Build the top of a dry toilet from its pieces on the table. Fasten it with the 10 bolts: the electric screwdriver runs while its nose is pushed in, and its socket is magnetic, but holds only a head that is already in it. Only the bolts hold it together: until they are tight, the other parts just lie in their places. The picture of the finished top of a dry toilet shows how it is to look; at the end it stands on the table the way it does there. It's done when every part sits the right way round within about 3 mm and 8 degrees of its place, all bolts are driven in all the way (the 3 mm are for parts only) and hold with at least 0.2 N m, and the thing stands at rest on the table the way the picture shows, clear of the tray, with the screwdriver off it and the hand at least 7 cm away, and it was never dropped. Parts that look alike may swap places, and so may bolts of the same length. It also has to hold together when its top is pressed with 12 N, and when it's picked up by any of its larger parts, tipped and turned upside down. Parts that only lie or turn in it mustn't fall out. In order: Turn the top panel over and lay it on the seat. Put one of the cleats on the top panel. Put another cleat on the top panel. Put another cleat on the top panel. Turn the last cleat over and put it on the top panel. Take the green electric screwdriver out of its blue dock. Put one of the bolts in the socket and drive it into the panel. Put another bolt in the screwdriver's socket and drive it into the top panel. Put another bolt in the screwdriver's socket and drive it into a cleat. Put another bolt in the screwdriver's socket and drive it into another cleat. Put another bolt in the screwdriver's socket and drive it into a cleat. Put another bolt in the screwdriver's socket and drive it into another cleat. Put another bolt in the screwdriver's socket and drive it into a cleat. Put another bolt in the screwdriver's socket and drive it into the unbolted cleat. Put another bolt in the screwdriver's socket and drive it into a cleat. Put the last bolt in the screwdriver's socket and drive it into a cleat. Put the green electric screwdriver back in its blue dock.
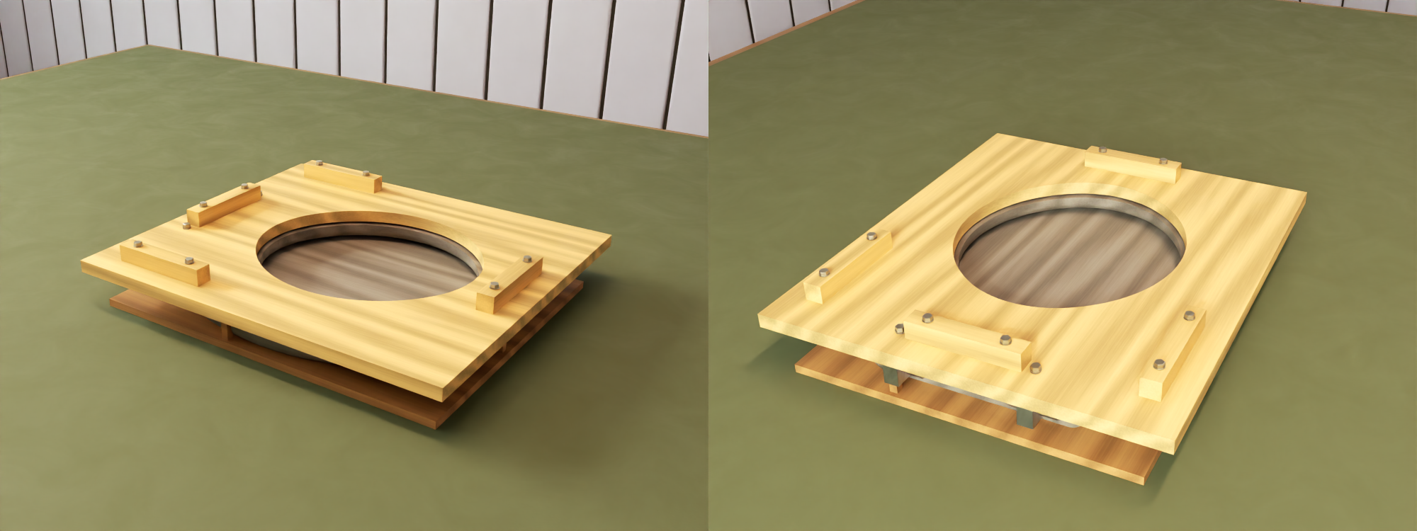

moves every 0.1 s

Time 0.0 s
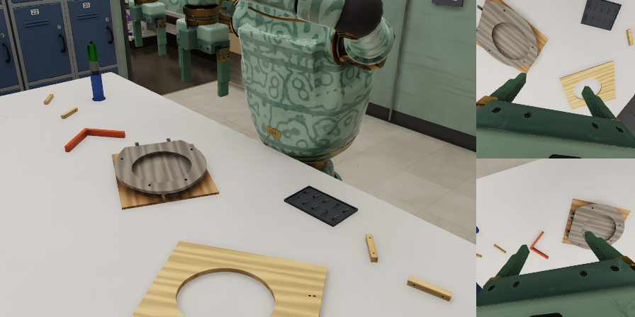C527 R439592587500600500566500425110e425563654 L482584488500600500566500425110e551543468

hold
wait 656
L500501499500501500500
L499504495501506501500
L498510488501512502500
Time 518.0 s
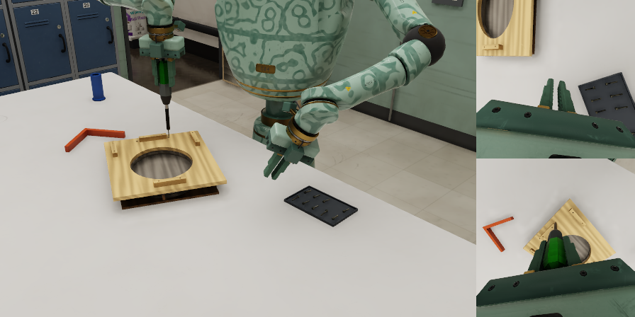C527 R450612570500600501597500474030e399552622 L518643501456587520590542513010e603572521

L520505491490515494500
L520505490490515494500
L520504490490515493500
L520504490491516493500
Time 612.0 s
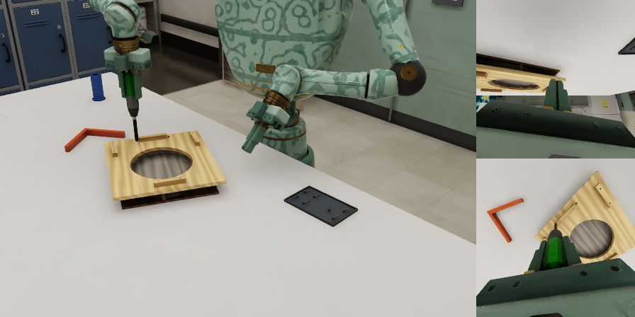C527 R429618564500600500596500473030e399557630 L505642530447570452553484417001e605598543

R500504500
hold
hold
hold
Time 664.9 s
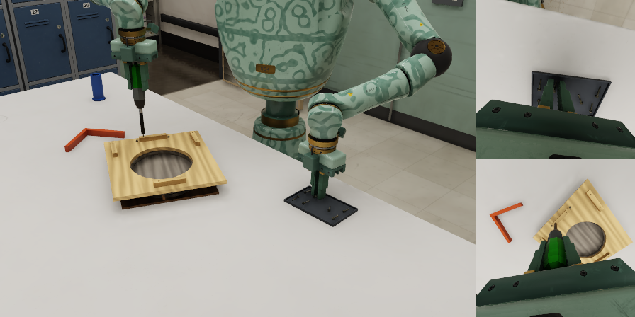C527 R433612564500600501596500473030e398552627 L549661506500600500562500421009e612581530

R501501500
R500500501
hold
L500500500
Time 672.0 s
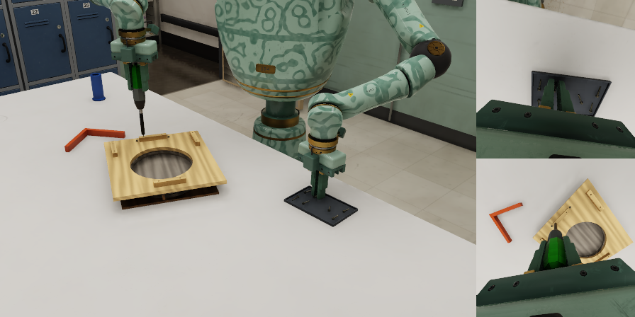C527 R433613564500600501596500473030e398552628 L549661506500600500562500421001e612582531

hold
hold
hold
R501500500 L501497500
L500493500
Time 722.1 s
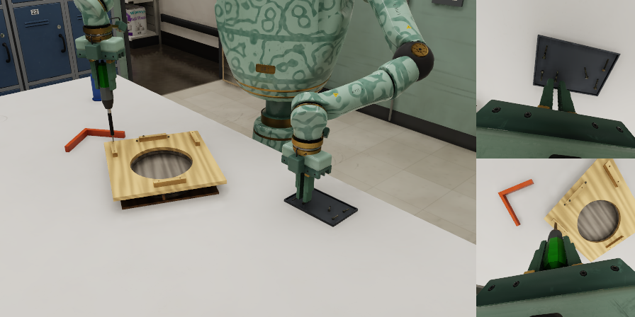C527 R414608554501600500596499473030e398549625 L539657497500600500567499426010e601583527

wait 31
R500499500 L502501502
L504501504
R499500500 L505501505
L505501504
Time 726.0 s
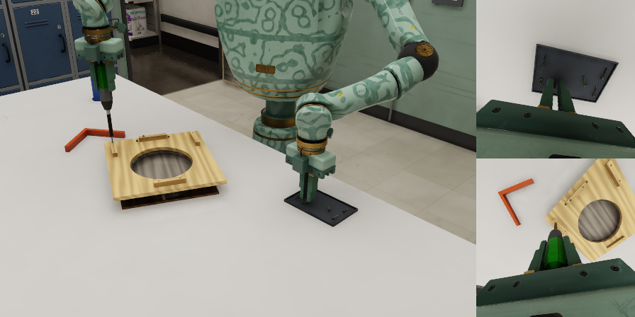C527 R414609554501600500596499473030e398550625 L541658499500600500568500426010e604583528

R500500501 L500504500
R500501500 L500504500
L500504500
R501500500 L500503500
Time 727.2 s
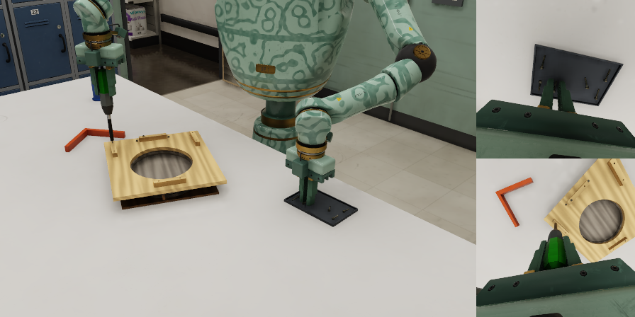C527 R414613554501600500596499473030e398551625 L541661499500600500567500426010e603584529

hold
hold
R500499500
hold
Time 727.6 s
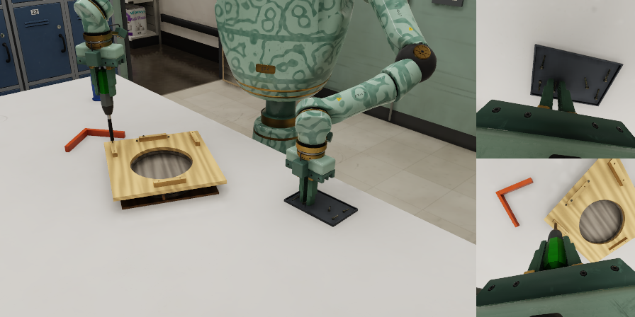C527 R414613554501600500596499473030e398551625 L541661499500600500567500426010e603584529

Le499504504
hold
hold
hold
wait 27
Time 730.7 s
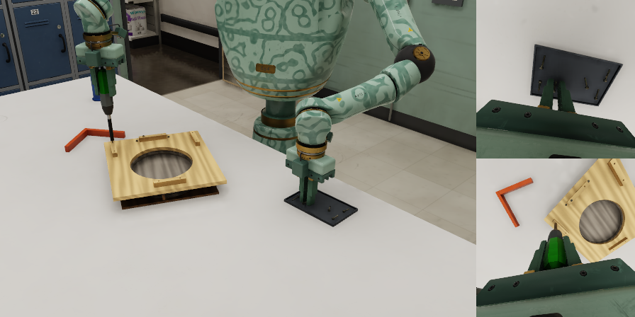C527 R414613554501600500596499473030e398551625 L541661499500600500567500426010e603585530

hold
hold
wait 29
L500500500500500500490
hold
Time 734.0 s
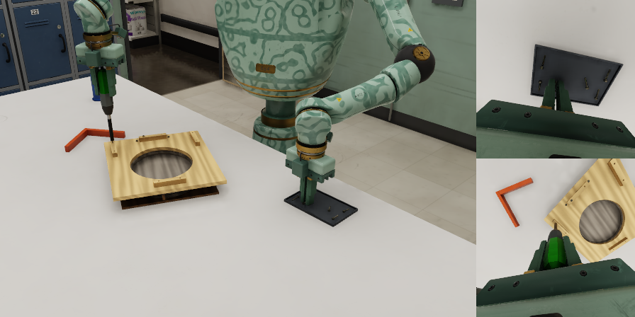C527 R414613554501600500596499473030e398551625 L541661499500600500567500426002e603585530

hold
hold
L500499500
L500496500
R500500500 L500491501
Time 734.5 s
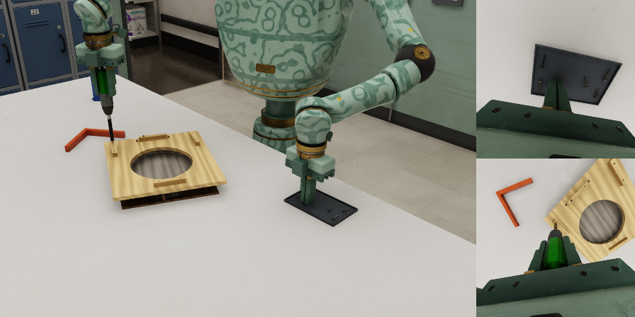C527 R414613554501600500596499473030e398551625 L541660499500600500567500426001e603585530

R500502500 L497484503499500502500
R500503500 L493480506497501503500
R500504500 L487480511494503506500
R500505500 L480483516492504508500
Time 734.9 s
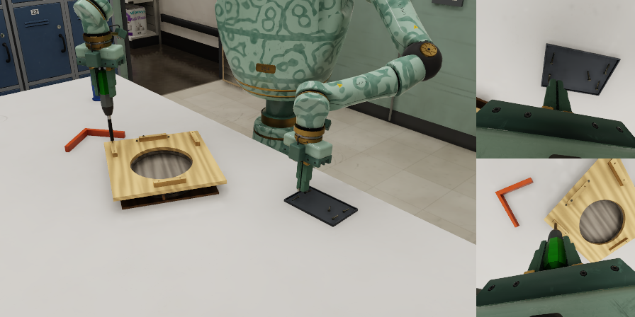C527 R414613554501600501596499474030e399551625 L537652502493600494565499424001e607583529

R500505501 L475488520490504511500
R500505501 L471492522488505512500
L470493524487506513500
R500504500 L470493525486505513500
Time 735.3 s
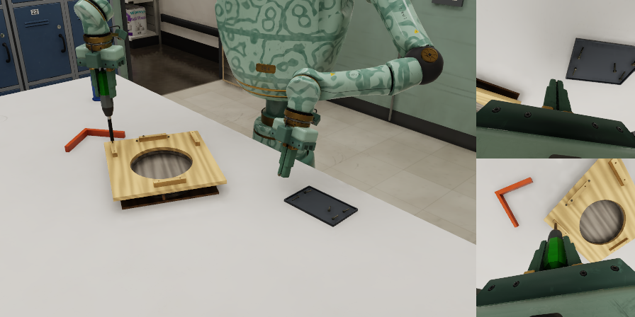C527 R414614554501600500596499474030e399551625 L527649510478596480560497420001e609587533

R500504500 L470492525486505512500
L470492525486505512500
L471492525486505512500
L472491525486505512500
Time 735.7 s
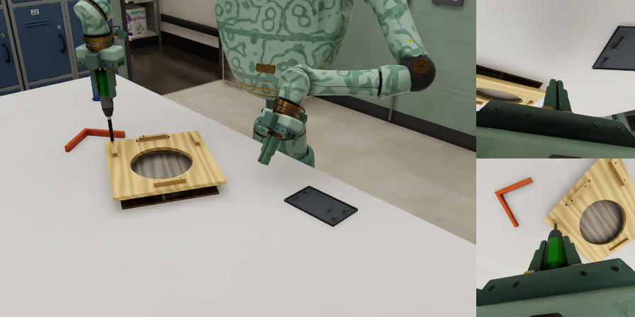C527 R414614554501600500596499474030e399551625 L514646522458583463555491417001e609594540

R500504500 L475491523486504510500
L478491520488503509500
L484493515491502507500
L490496510494502504500
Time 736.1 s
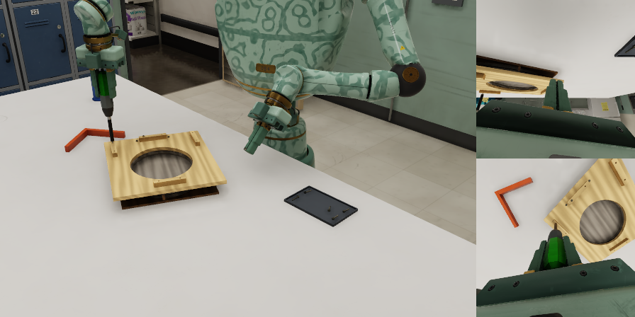C527 R414614554501600500596499474030e399552625 L506643530448572454553485417001e606600547

R500504500 L495498504497501502500
L498499501
hold
R500504500
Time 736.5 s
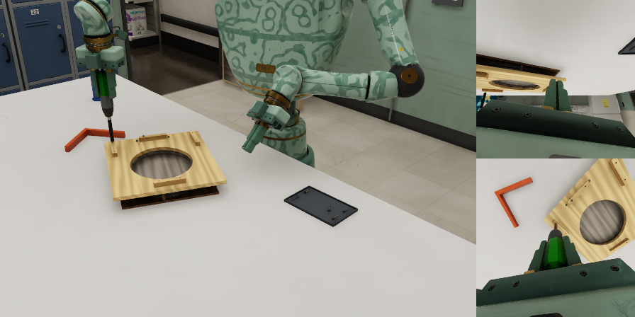C527 R414614554501600501596499474030e399552625 L505642531446570452553484417001e606601548

hold
hold
hold
R500504501
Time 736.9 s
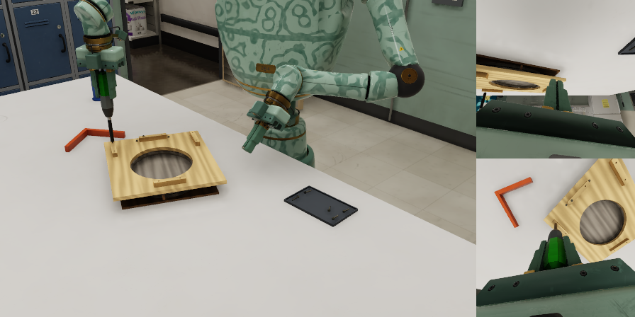C527 R414614554501600501596499474030e399552625 L505642531447570452553484417001e606601548

hold
hold
R500504500
hold
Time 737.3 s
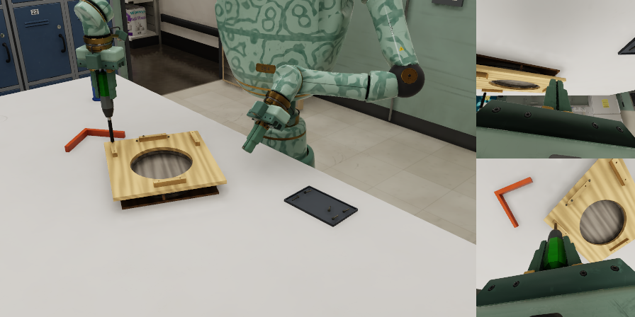C527 R414615554501600500596499474030e399552625 L505642531447570452553483417001e606600548

hold
R500504500
hold
hold
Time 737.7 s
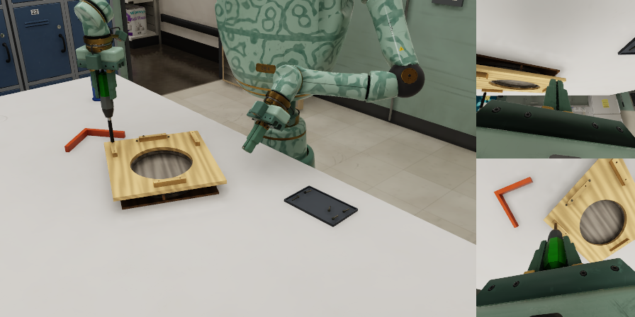C527 R414615554501600500596500474030e399552625 L505642531447570452553483417001e606600548

hold
R500504500
hold
hold
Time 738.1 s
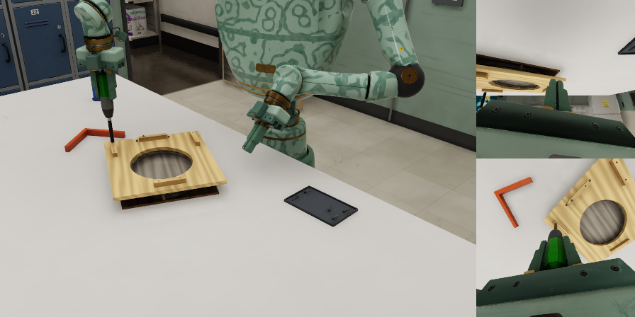C527 R414615554501600500596499474030e399552625 L505642531447570452553483417001e606600548

R500504500
hold
hold
R500504500
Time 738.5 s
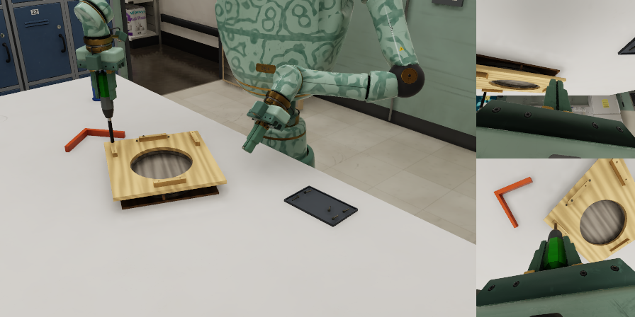C527 R414615554501600500596499474030e399552625 L505642531447570452553484417001e606600548

hold
hold
hold
hold
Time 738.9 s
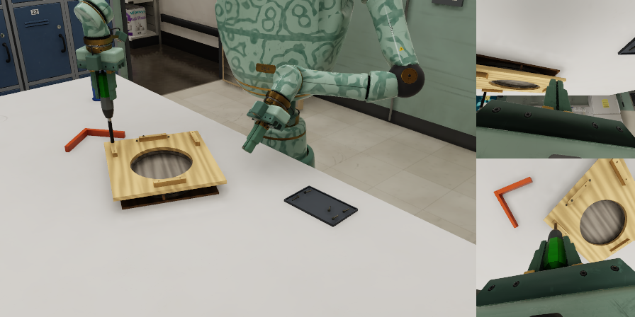C527 R414615554501600501596499474030e399552625 L505642531447570452553484417001e606600548

R500504500
hold
hold
hold
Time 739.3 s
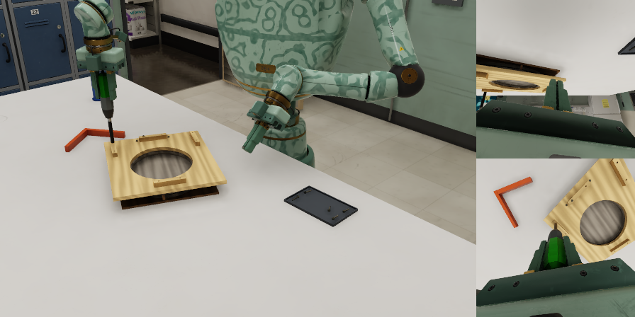C527 R414615554501600501597500474030e399552625 L505642531447570452553484417001e606600548

R500504501
hold
hold
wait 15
R500502500
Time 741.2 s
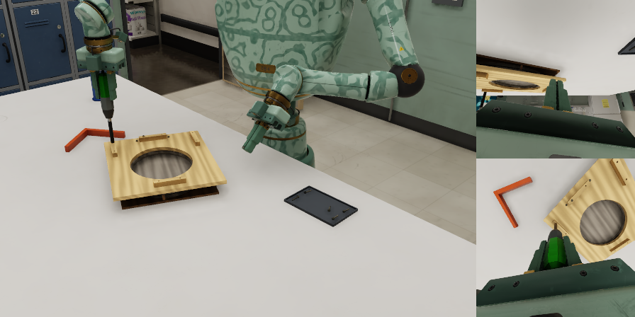C527 R414615554501600500596499474030e399552625 L505642531447570452553484417001e606600548

R500501500
R500499500
R500495501
R500491501
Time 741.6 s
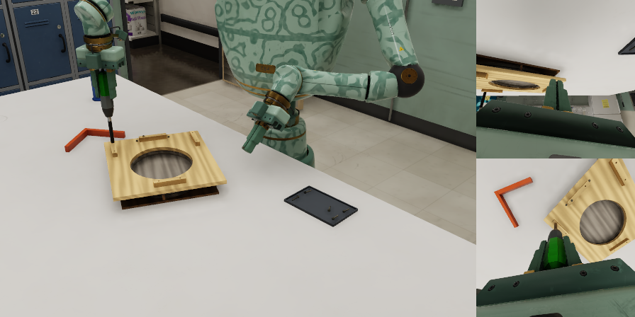C527 R414614555501600500596499474030e399552625 L505642531447570452553484417001e606601548

R501485500
R502480499
R507481497501500499500
R514486493502500496500
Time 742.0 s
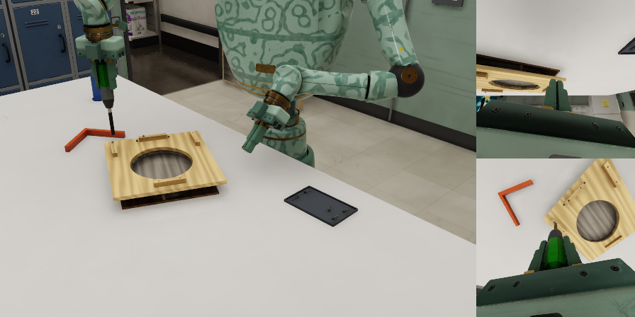C527 R415607554502600501596498473030e398549625 L505642531447570452553483417001e606600548

R523491488503500494500
R532496484503500491500
R538499481504500490500
R542501479504500489500
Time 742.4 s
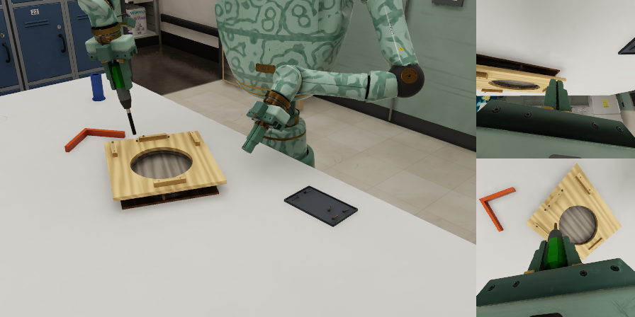C527 R429606546515599506596487473030e401550615 L505642531447570452553483417001e606601548

R543502478504500488500
R543502479505500488500
R543502479505500488500
R543501478504500488500
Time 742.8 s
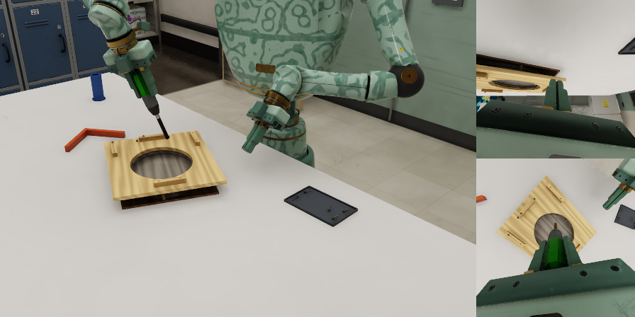C527 R446607537532594513592473472030e407552601 L505642531447570452553483417001e606601548

R543500478504500488500
R543499477504500488500e525512470
R542499477504500488500
R542499477504500488500
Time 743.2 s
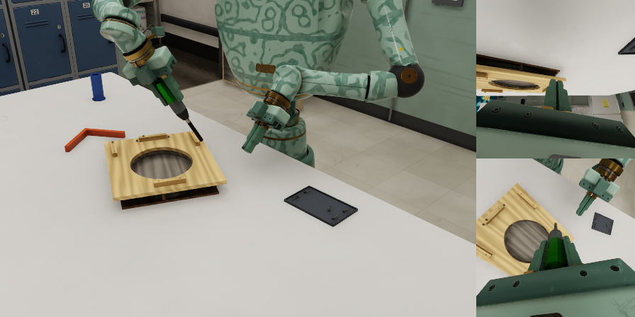C527 R464607527547586519586459470030e417557588 L505642531447570452553483417001e606600548

R540500479504500489500
R537502482504500490500
R531505487503501492500
R523507493501501495500
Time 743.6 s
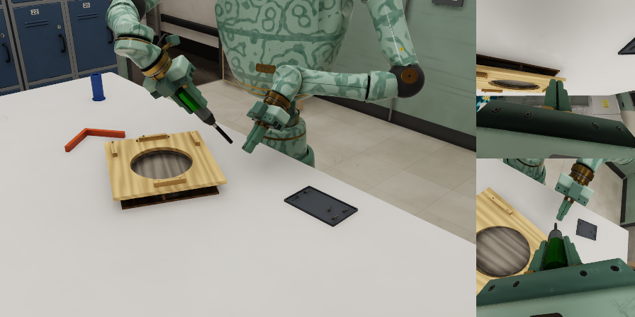C527 R478609520558578523580450467030e429560578 L505642531447570452553484417001e606600548

R515507498500500497500
R509505501
R505503502
hold
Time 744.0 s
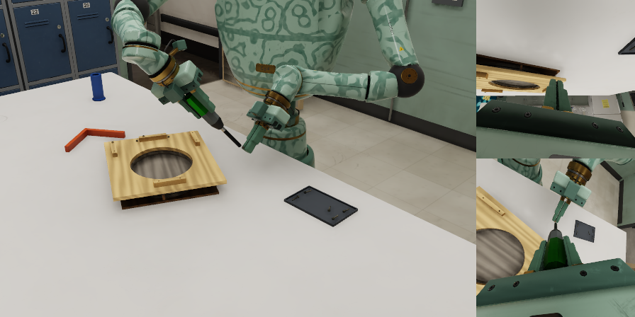C527 R482611520559577523579449467030e431562578 L505642531447570452553484417001e606600548

hold
hold
hold
R500499500
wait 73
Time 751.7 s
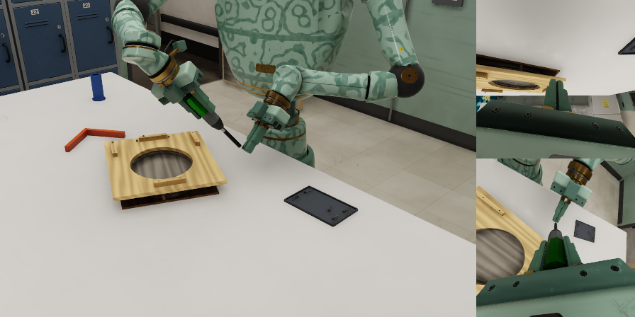C527 R482612520559577523579449467030e431562578 L505642531447570452553484417001e606600548

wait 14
R501499503
R503499506
R503500506
R503501503 L501499501
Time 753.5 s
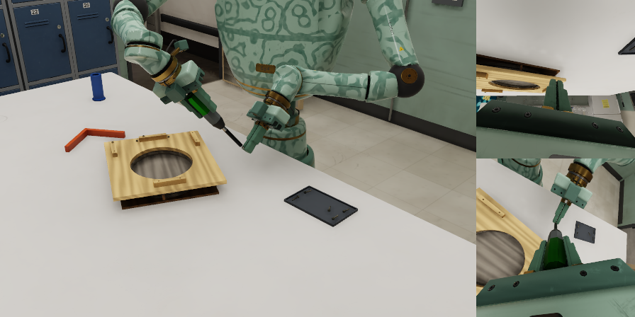C527 R482612521559577523580449468030e430563579 L505642531447570452553484417001e606600548

R502502501
R503502501
R502501501 L500499500
R501500501
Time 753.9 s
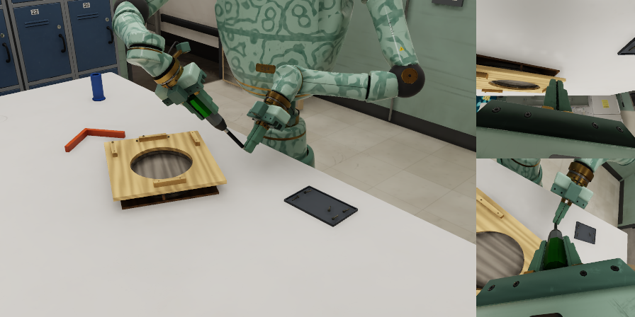C527 R484613522559577523579449467030e431564579 L505642531447570452553484417001e606600548

R501500501
hold
R501500501501500500500
hold
hold
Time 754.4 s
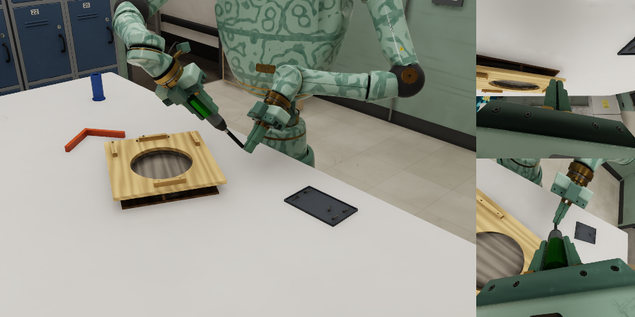C527 R484613522559577523579449467030e431564579 L505642531447570452553484417001e606600548

Le499499496
hold
hold
hold
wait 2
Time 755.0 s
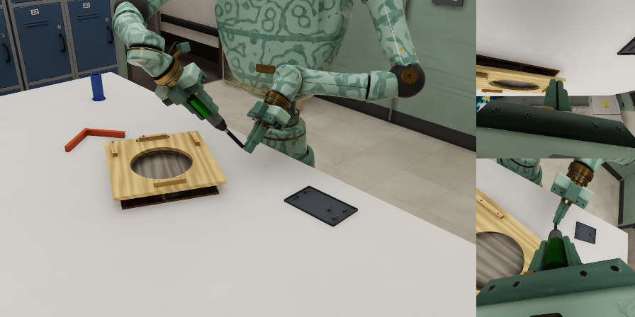C527 R484613522559577523579449467030e431564578 L505642531447570452553483417001e606600547

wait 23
R502501502
R503503502
R505505503
R505506503
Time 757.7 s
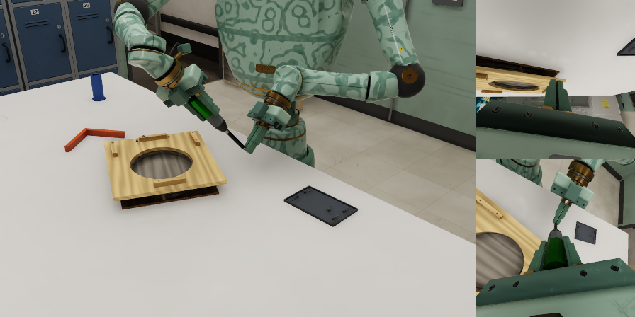C527 R484614522559577523579449467030e431564579 L506643531447571453553484417001e606600547

hold
R503503502
hold
R502501502
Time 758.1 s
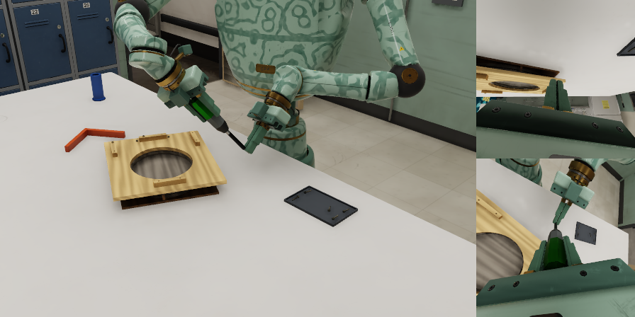C527 R485615522559577523579449467030e431565579 L505643531447571453553484417001e606600547

R501499501
R500498501
R500498501
R500498501
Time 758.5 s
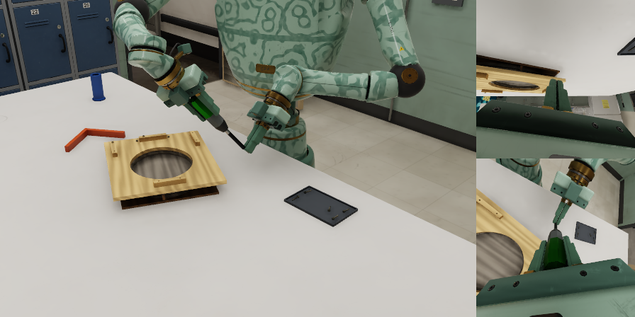C527 R484614522559577523579449467030e431564579 L505642531447570453553484417001e606600547

hold
R500499501
hold
hold
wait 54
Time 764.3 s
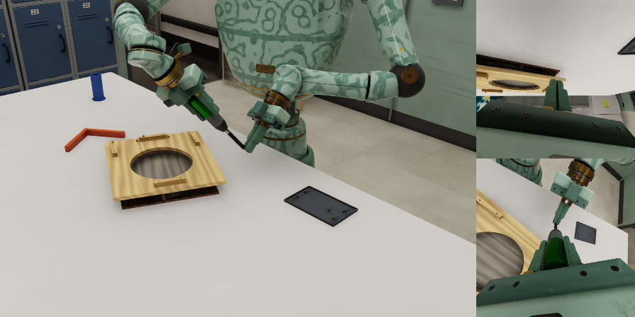C527 R484614522559577523579449467030e431564579 L505642531447570452553484417001e606600547

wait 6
L500499500499500500514
L500500500499500500508
hold
R500498500 L501499502
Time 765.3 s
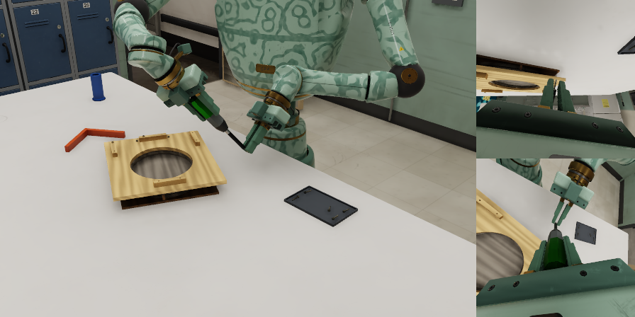C527 R484614522559577523579449467030e431564579 L505642530447570452553483417009e606600547

R499497500 L502497503
R495494500 L506494504501500500500
R490492500499500501500 L510491505502499500500
R482490503498500504500 L514492502504498499500
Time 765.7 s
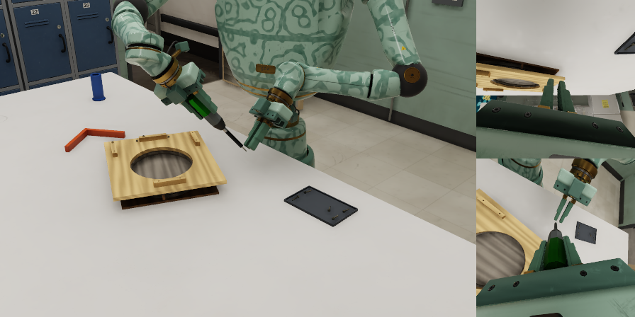C527 R483613522559577524580449467030e430563579 L507640531447570452553484417009e608600548

R474489507497500506500 L517495496506496498500
R465488511496500509500 L520500488509494497500
R457488514496500512500 L523505481512492496500
R453488515495500514500 L524508476513491496500e511484487
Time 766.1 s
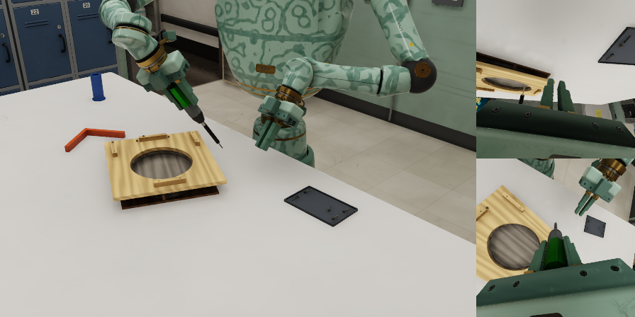C527 R468608526548586519586459469030e420558585 L515640527454578458559492420009e613596546

R452489516495500514500e475487524 L524509475514490496500
R450490516495500514500 L525509474514490495500
R449491516495500514500 L525509475514490494500
R449492515495500514500 L525508475513489494500
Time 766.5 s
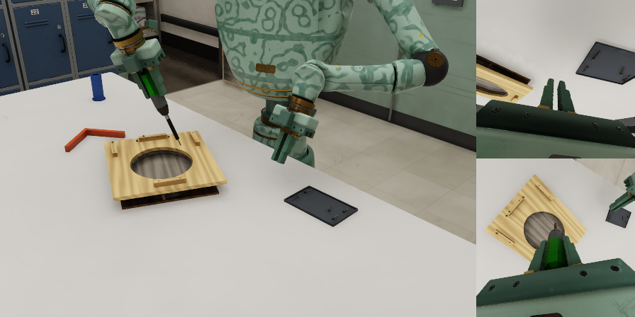C527 R448604533529595512593475472030e410553596 L525644517465588469570503429009e616590540

R450494516495500514500 L526507475512489494500
R451495516495500514500 L526507476512489493500
R453496515495500513500 L526506475511489493500
R459500512496500511500 L526506476511488493500
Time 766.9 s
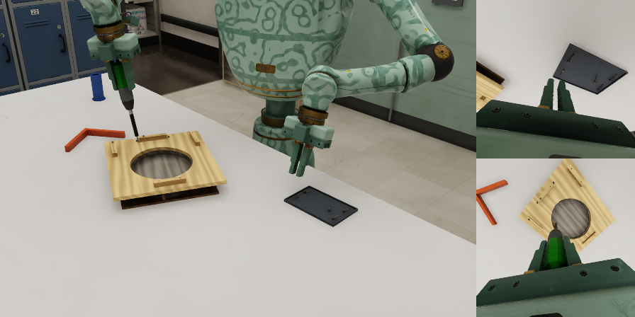C527 R430603538512599505596490473030e403549607 L534646507476595478580506440009e617585536

R468505509497500509500 L526505476511488492500
R480509506498499506500 L525505475511488492500
R490511504499500503500 L525505475510488492500
R497509502 L524507478509489492500
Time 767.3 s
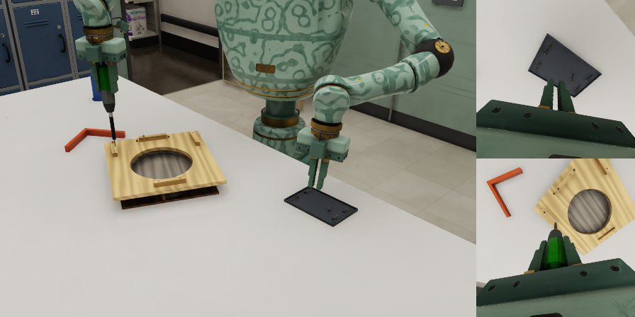C527 R418606542501600501596499474030e402550612 L545649497489599491589505456009e614582532

R500505501500500501500 L521509482507491493500
L515512487505494495500
L509515492503496497500
R500499501 L504513496501498498500
